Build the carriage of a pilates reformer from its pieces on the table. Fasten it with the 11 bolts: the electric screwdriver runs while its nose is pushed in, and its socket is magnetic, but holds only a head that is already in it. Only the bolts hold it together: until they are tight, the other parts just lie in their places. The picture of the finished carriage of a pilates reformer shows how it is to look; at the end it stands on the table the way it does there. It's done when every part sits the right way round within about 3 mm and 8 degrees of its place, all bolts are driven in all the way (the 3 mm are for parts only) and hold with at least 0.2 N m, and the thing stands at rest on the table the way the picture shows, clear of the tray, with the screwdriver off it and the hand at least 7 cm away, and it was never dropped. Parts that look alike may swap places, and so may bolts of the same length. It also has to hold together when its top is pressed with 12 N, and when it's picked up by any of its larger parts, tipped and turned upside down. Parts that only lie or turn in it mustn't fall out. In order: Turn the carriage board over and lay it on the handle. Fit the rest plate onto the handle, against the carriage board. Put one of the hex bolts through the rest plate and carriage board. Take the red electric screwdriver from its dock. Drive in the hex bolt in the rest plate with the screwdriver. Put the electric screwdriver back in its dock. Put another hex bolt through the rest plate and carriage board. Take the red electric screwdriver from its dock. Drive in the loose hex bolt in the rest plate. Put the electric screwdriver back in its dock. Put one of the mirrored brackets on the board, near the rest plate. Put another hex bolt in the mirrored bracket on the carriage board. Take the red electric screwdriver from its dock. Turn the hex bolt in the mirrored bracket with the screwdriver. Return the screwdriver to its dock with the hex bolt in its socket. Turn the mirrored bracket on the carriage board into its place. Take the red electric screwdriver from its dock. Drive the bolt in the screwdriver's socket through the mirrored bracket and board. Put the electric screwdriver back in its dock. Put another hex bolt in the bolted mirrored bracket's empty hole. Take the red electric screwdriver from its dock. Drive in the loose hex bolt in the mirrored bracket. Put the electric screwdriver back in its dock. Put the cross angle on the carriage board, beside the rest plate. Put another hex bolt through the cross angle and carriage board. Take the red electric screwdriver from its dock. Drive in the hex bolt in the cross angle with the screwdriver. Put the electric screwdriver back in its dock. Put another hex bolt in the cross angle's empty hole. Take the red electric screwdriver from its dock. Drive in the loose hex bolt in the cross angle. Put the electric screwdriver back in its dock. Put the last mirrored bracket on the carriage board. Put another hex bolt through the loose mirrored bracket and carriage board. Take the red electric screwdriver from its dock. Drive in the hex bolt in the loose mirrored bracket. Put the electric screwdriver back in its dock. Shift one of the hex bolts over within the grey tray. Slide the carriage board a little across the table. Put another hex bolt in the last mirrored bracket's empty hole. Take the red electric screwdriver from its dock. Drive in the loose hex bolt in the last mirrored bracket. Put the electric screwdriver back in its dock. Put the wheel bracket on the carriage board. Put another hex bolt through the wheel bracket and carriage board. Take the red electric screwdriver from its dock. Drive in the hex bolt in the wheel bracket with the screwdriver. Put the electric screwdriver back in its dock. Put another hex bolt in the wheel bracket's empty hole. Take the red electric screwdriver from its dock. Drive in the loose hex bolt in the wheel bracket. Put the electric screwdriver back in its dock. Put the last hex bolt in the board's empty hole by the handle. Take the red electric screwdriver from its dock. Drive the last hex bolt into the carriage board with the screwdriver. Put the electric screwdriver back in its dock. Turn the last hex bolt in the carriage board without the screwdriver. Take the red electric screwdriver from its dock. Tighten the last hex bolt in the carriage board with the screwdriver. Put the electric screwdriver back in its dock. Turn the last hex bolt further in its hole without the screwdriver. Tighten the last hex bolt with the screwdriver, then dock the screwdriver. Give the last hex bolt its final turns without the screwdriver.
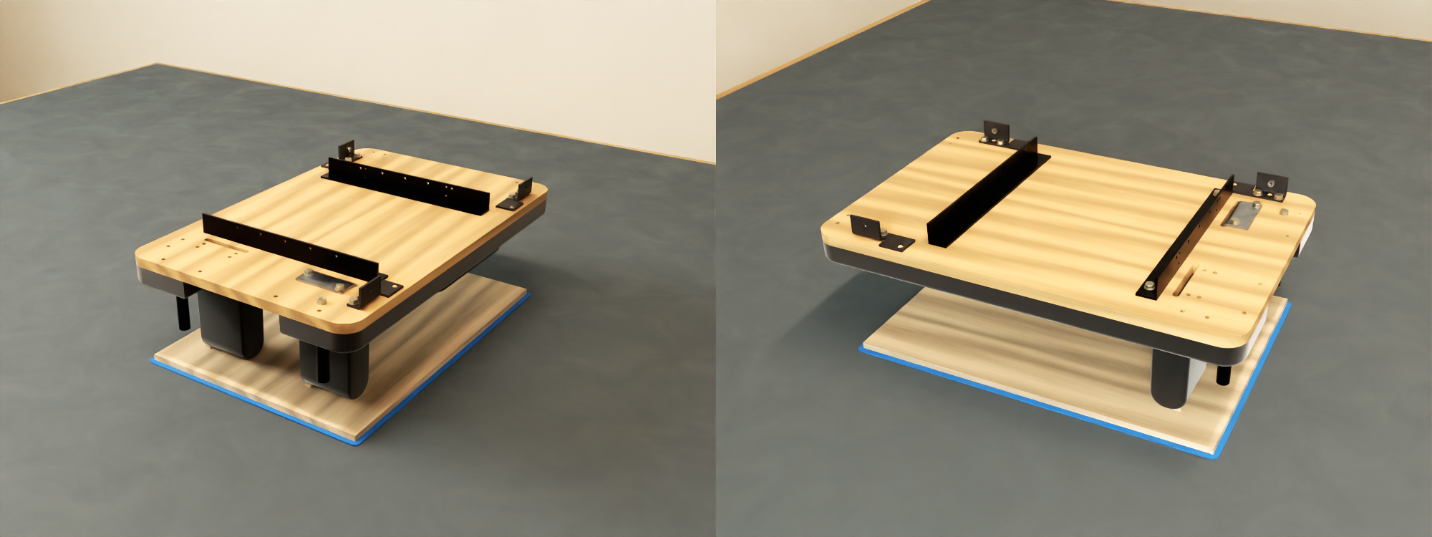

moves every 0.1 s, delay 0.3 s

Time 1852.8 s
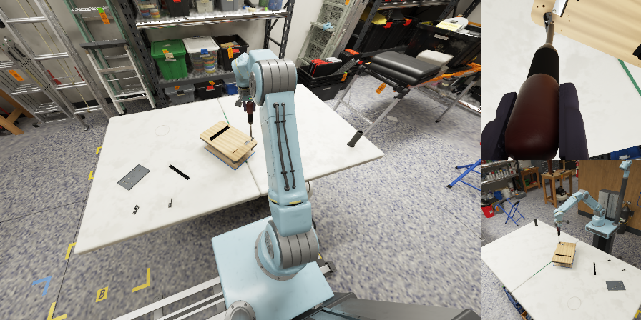C552 R511618422509600498401509513034e521546346

hold
hold
hold
hold
hold
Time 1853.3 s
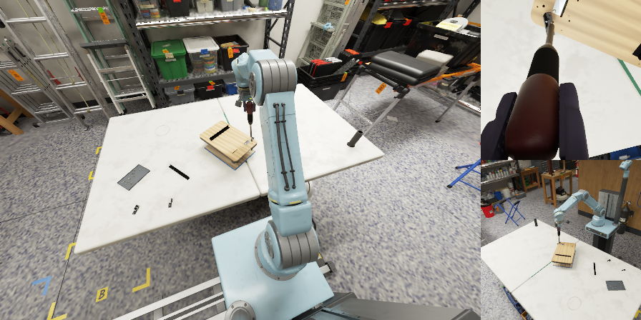C552 R511618422509600498401509513034e521546346

hold
hold
hold
hold
hold
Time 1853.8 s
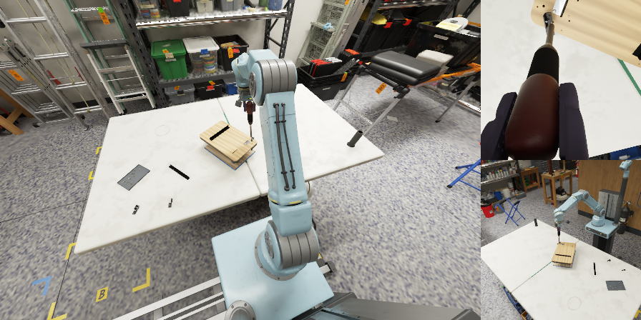C552 R511618422509600498401509513034e521546346

hold
hold
hold
hold
hold
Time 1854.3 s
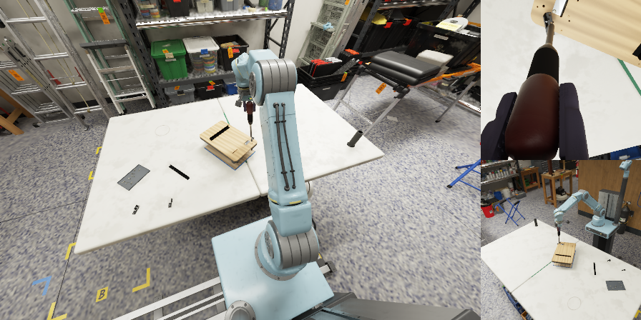C552 R511618422509600498401509513034e521546346

hold
hold
hold
hold
hold
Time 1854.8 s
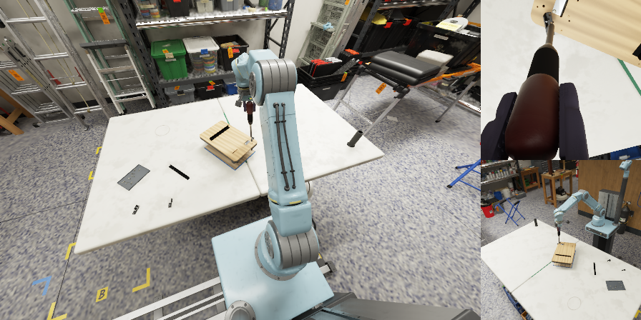C552 R511618422509600498401509513034e521546346

hold
R500498500
R500496500
R500494500
R500493500
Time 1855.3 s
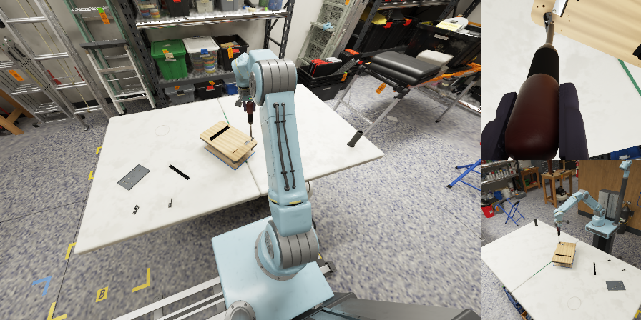C552 R511618422509600498401509513034e521546346

R500491501
R501485500
R501480500
R501477500
R500479501
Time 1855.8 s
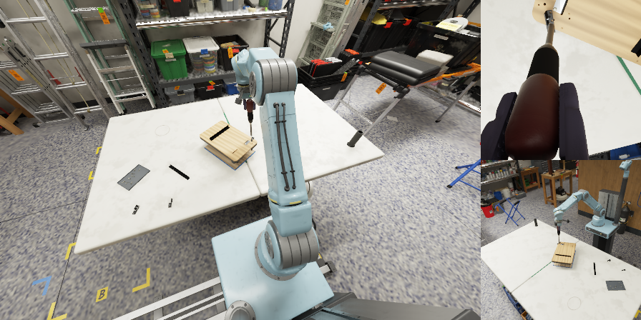C552 R511614423509600498401509513034e521545346

R500483501
R500487501
hold
hold
hold
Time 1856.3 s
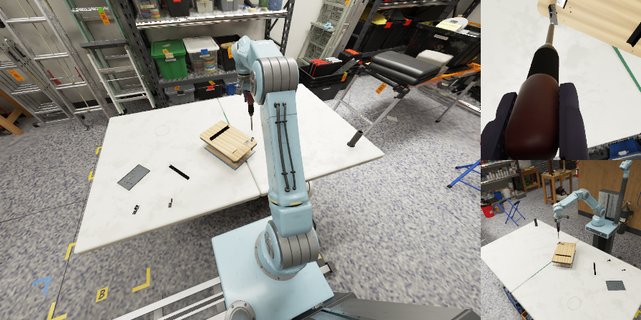C552 R511604423509600498401509513034e521544345

hold
hold
hold
hold
hold
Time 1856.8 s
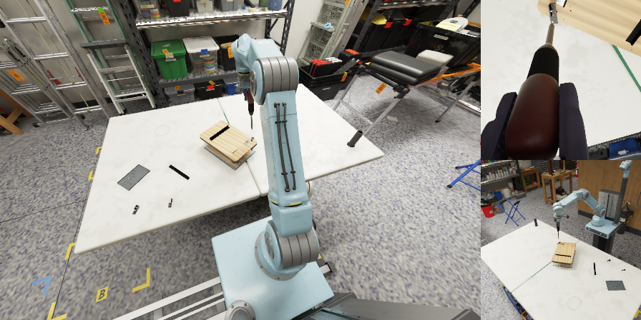C552 R511603423509600498401509513034e521544345

hold
hold
hold
hold
hold
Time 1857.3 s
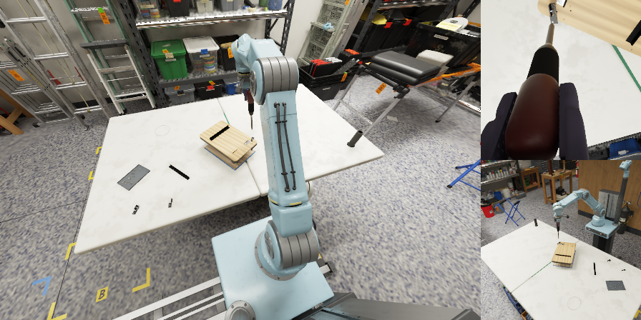C552 R511603423509600498401509513034e521544345

hold
hold
hold
hold
hold
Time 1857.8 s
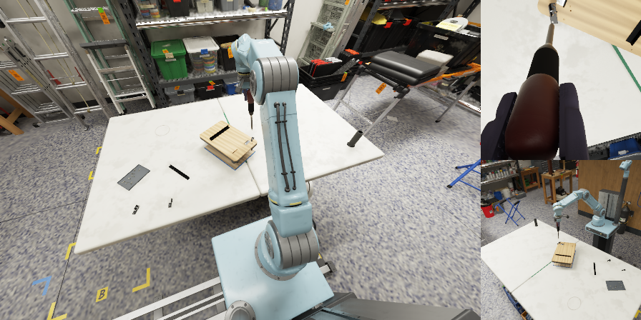C552 R511603423509600498401509513034e521544345

hold
hold
hold
hold
hold
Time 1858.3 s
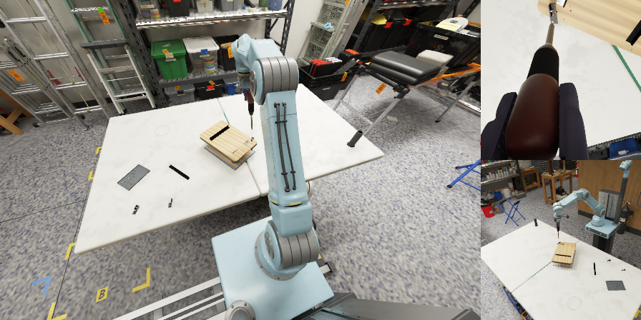C552 R511603423509600498401509513034e521544345

hold
hold
hold
hold
hold
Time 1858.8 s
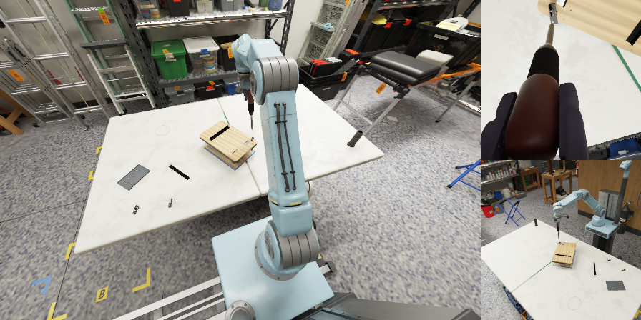C552 R511603423509600498401509513034e521544345

hold
hold
hold
hold
hold
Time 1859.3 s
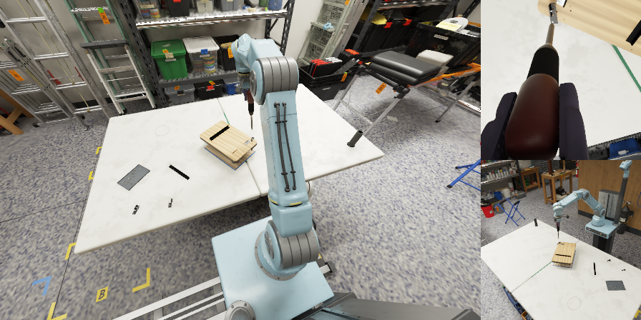C552 R511603423509600498401509513034e521544345

hold
hold
hold
hold
hold
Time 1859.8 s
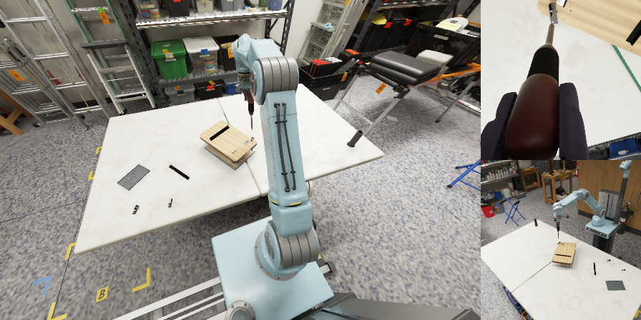C552 R511603423509600498401509513034e521544345

hold
hold
hold
hold
hold
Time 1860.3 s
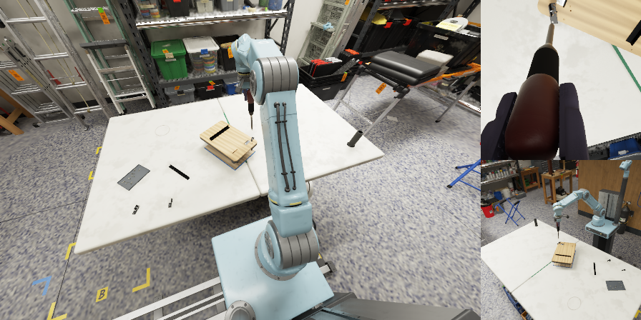C552 R511603423509600498401509513034e521544345

hold
hold
hold
hold
hold
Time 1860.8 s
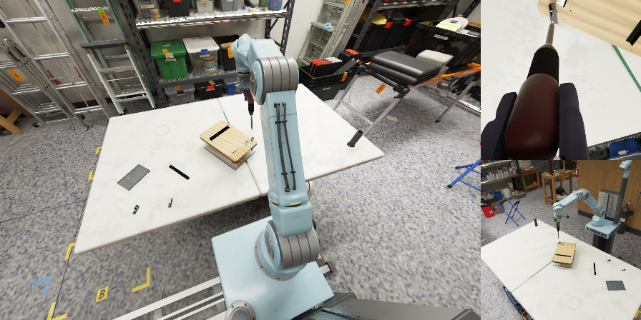C552 R511603423509600498401509513034e521544345

hold
hold
hold
hold
R500498499
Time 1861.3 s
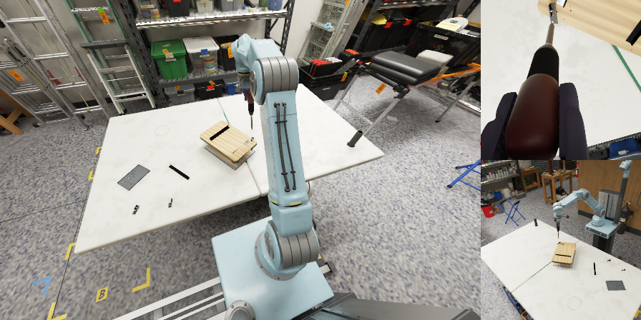C552 R511603423509600498401509513034e521544345

R500496499
R500495499501500500500
R500494500
R500492500502500500500
R499491500
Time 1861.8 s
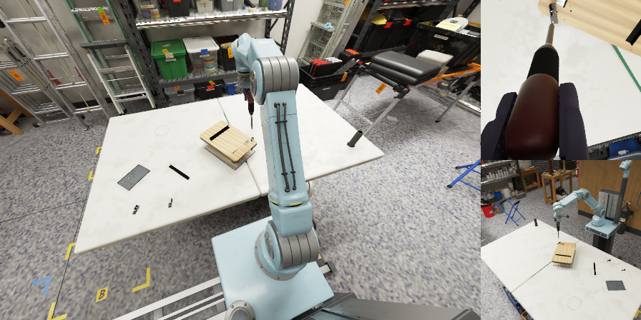C552 R511602423509600499401509513034e521544344

R499489500502500499500
R500488501503499499500
R500485501504499500500
R500483501504500500500
R500483502504500500500
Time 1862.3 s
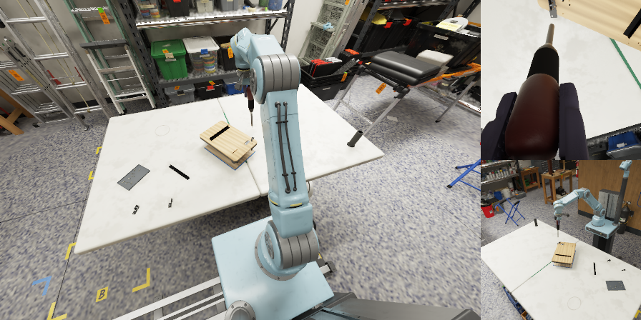C552 R511598423509600502401509513034e521542343

R500482502504500500500
R501479501505500499500
R501476500506500499500
R501475499506500500500
R502474499506500500500
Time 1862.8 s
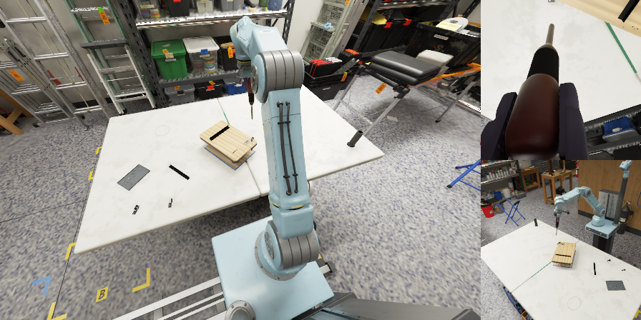C552 R511589424509599510401508513034e522539340

R501473499506500499500
R499471498506500499500
R500469498507500500500
R503468499508500500500
R504467497508500500500
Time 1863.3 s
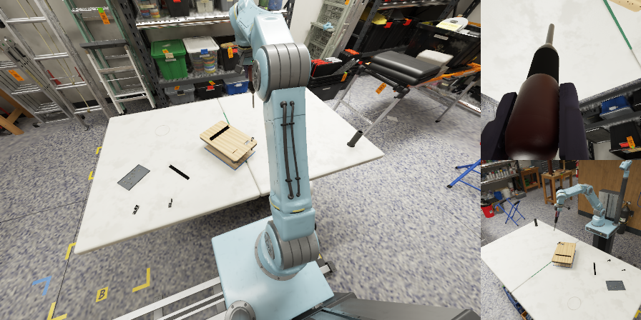C552 R511575424510597521401508514034e522535334

R503467494507500500500
R503465492508500499500
R503465492509500499500
R502463492509500500500
R502461492508500500500
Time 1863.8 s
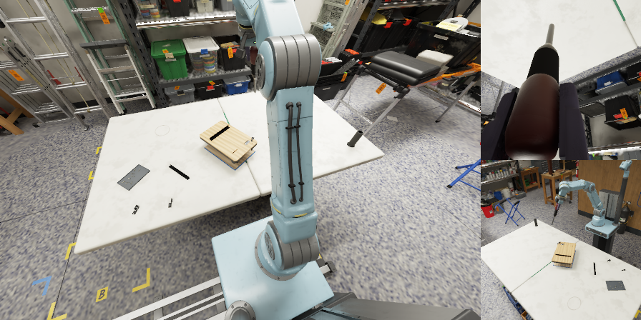C552 R513558422510593534401505515034e523530328

R504460490509500500500
R505462489509501500500
R505460487509501500500
R503460486509500500500
R504459483510500500500
